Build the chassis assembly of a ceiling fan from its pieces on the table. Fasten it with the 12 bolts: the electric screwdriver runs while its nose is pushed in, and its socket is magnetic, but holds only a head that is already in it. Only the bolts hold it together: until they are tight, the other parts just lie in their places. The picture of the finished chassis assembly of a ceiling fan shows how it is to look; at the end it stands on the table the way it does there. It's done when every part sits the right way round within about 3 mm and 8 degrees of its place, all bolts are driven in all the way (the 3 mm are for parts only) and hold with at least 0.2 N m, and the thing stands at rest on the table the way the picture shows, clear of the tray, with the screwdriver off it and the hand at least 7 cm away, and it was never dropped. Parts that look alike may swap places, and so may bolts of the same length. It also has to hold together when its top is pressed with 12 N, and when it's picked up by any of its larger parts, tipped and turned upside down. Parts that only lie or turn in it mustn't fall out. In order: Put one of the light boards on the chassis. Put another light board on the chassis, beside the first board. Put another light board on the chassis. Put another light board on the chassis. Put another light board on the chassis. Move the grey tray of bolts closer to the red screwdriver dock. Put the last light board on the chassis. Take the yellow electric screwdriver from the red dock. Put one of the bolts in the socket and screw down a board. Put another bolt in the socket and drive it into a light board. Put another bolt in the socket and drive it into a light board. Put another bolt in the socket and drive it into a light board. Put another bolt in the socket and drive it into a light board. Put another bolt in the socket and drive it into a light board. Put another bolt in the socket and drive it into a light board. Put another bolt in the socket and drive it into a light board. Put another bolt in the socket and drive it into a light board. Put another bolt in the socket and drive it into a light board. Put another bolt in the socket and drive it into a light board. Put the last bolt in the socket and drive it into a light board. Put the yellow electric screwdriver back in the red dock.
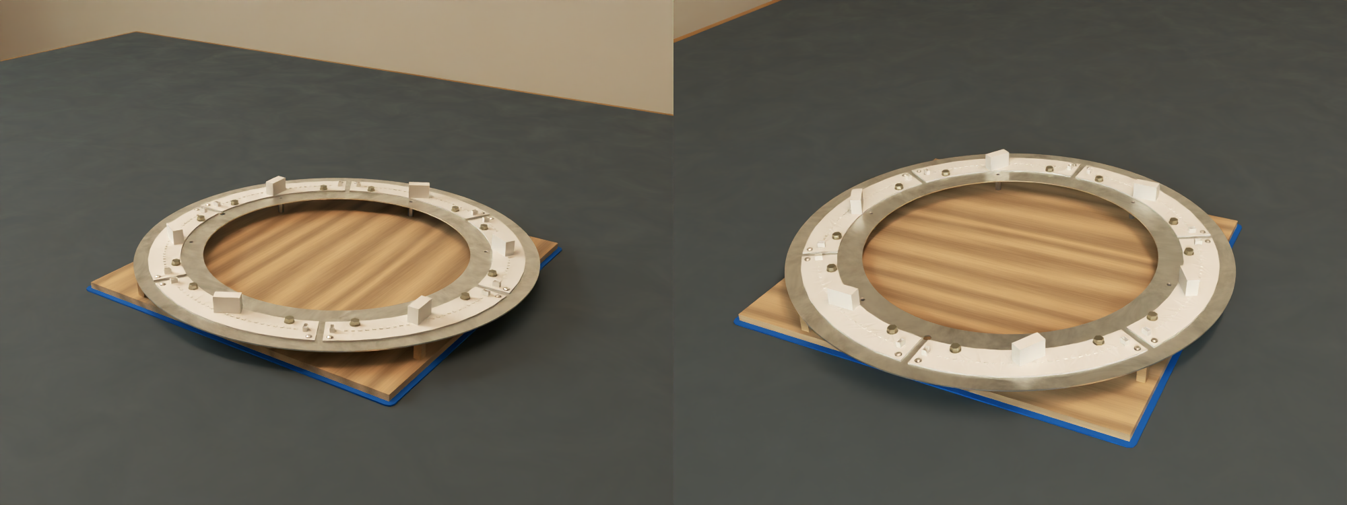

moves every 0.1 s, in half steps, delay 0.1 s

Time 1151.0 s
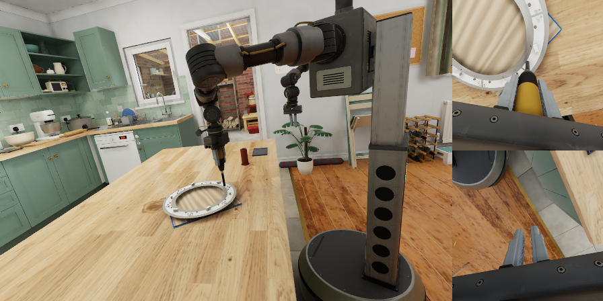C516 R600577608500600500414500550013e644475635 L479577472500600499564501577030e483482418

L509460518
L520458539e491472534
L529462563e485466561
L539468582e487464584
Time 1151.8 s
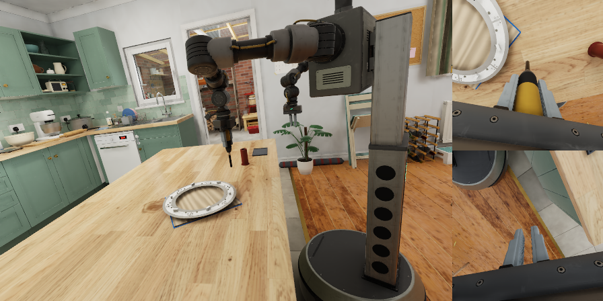C516 R600577608500600500414500550013e644475635 L490564498500600499564501577030e480471441

L548476588e516460601
L546474590
L546472592
L546472590
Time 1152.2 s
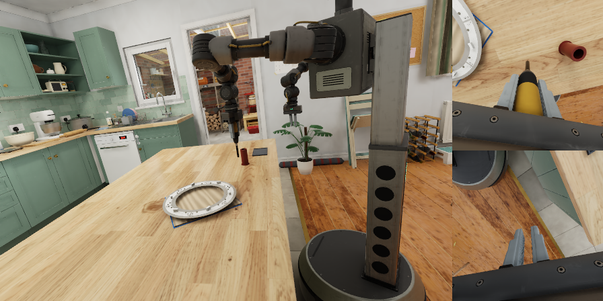C516 R600577608500600500414500550013e644476635 L501559518500600500564501577030e483466463

L546472588e536472590
L544476586502500500500e544462590
L537480576
L526486555
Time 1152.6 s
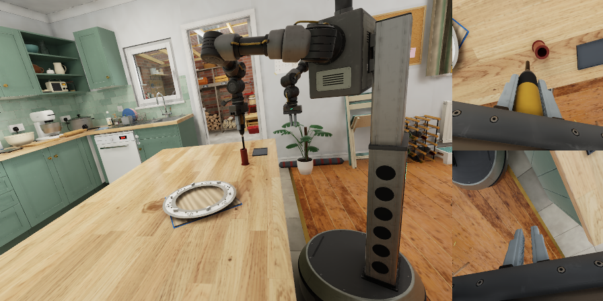C516 R600577608500600500414500550013e644476635 L510554537500600500564500577030e490460483

L515492533
hold
L500498500
hold
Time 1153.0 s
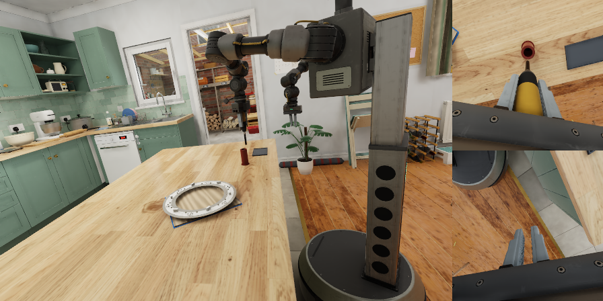C516 R600577608500600500414500550013e644476635 L513553543500600500564500577030e495459490

hold
hold
hold
hold
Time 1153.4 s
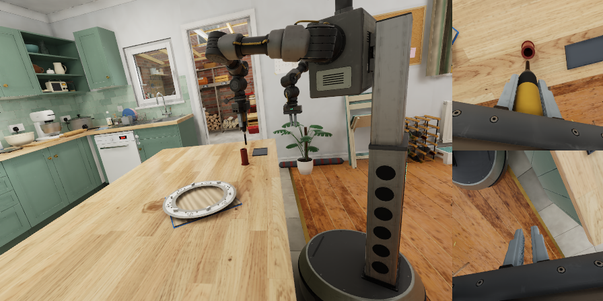C516 R600577608500600500414500550013e644476635 L513553543500600500564500577030e495459490

hold
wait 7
L498500502
L494504504
L490512506
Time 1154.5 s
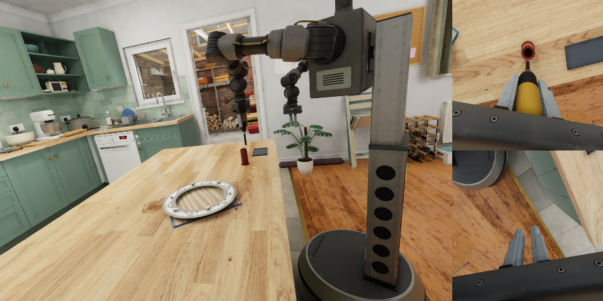C516 R600577608500600500414500550013e644476635 L513553544500600500564500577030e495459490

L484524511
L482536511
L488548507
L496552504500500502500
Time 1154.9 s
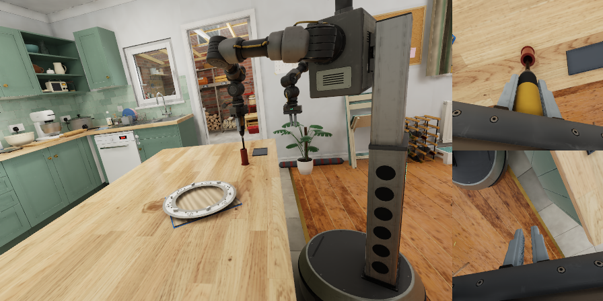C516 R600577608500600500414500550013e644476635 L509559546500600500564500577030e495463492

L498554500
L500552498
L500548500
L502540500e506524508
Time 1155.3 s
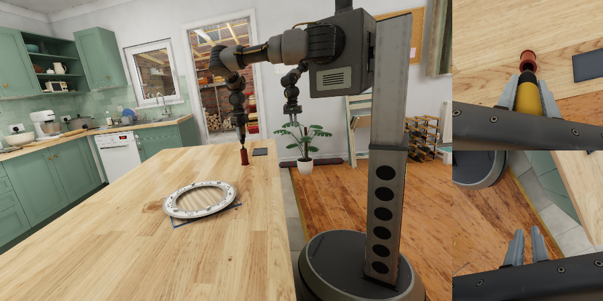C516 R600577608500600500414500550013e644476635 L509573546499600500564501577030e495474494

L500530500
L500524500
L500520500
L500514500
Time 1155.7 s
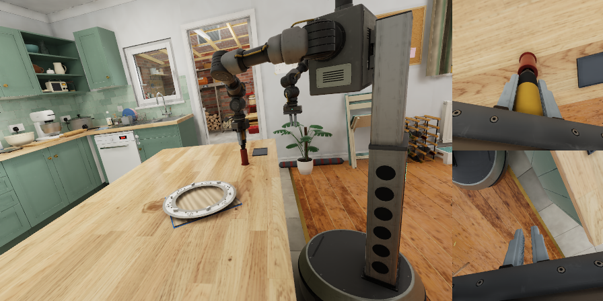C516 R600577608500600500414500550013e643475635 L509579546499600500564501577030e496477495

L500510498
hold
L500500496
hold
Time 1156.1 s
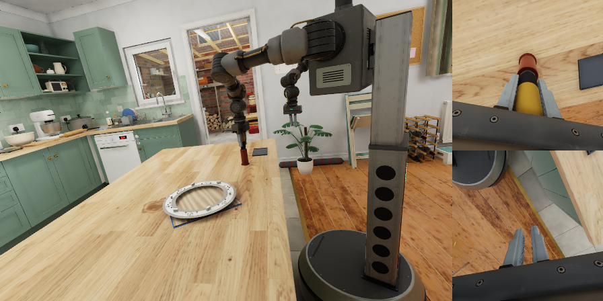C516 R600577608500600500414500550013e643475635 L509581546499600500564500577030e496479496

hold
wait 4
L500502498498500500530
hold
hold
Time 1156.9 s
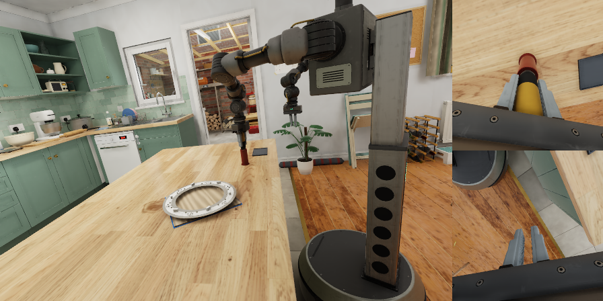C516 R600577608500600500414500550013e643475635 L509581546499600500564501577038e496479496

L500500498
hold
hold
hold
L500490500
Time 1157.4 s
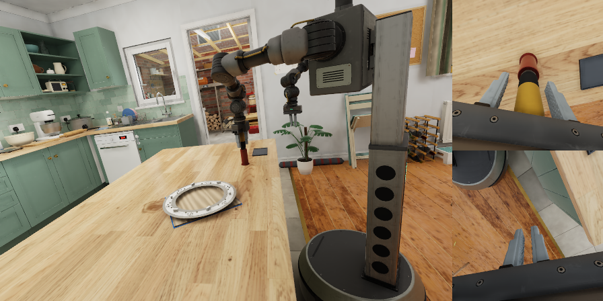C516 R600577608500600500414500550013e643475635 L509581546499600500564501577060e496479496

L500476500
L500456500
L502440502
L502426502
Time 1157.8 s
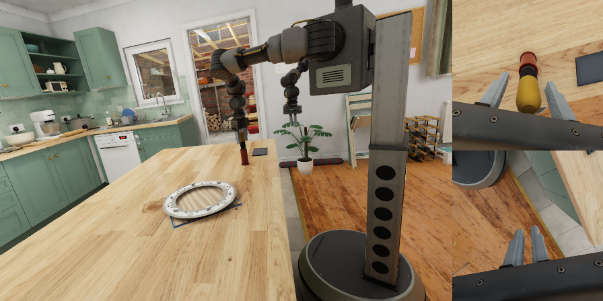C516 R600577608500600500414500550013e643475635 L509572546499600500564501577060e495473495

L502418500
L502418500
L502424500
L500440500
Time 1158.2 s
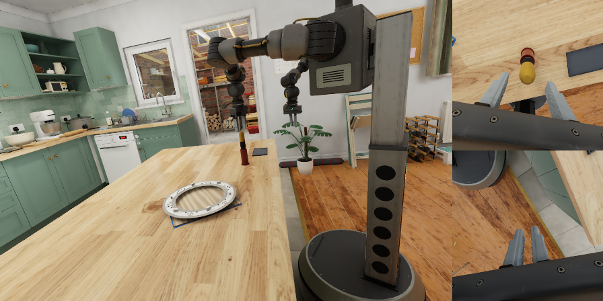C516 R600577608500600500414500550013e643475635 L509557546499600500564501577060e495464493

L498462498
L500480498
hold
L500500500
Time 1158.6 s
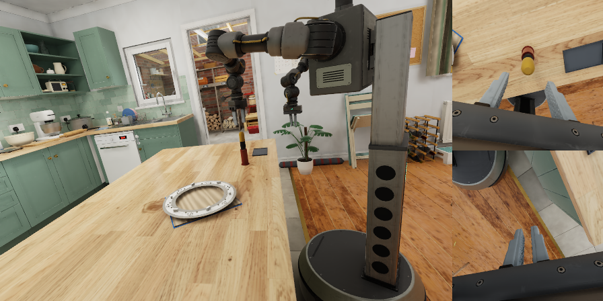C516 R600577608500600500414500550013e643475635 L509549546499600500564501577060e495458491

hold
hold
hold
hold
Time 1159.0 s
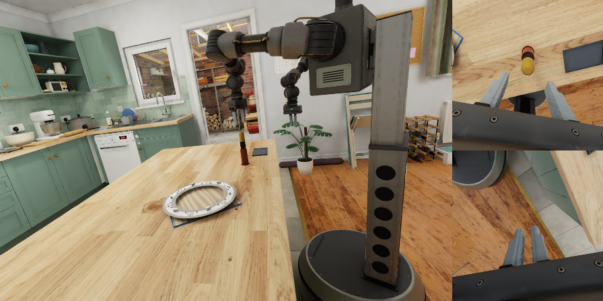C516 R600577608500600500414500550013e643475635 L509549546499600500564501577060e495458491

hold
hold
hold
hold
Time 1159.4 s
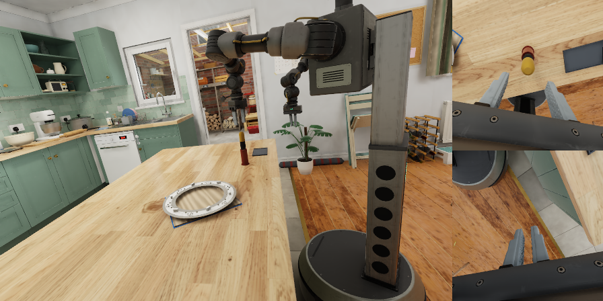C516 R600577608500600500414500550013e643475635 L509549546499600500564501577060e495458491

done
